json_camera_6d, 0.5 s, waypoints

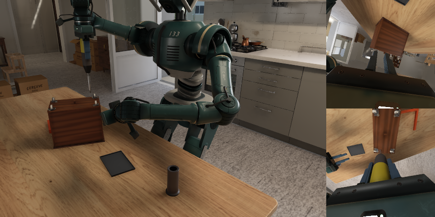R -322 -223 1015, -1 93 37, -54 -32 78, 37. L -201 28 916, -49 10 87, -82 29 -50, 20. Base. Camera 577, 1 -93 -38
{"right": {"position": [-0.322, -0.223, 1.015], "rotation": [-0.844, 0.192, -0.500, -0.535, -0.322, 0.781], "gripper": 0.037}, "left": {"position": [-0.201, 0.028, 0.916], "rotation": [0.304, 0.951, 0.065, -0.817, 0.295, -0.495], "gripper": 0.020}, "base": [0.000, 0.000, 0.000]}

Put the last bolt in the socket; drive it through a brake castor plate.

{"right": {"position": [-0.322, -0.236, 1.101], "rotation": [-0.844, 0.197, -0.498, -0.536, -0.325, 0.779], "gripper": 0.001}, "left": {"position": [-0.090, 0.037, 0.863], "rotation": [0.479, 0.874, -0.082, -0.767, 0.371, -0.524], "gripper": 0.020}, "base": [0.000, 0.000, 0.000]}
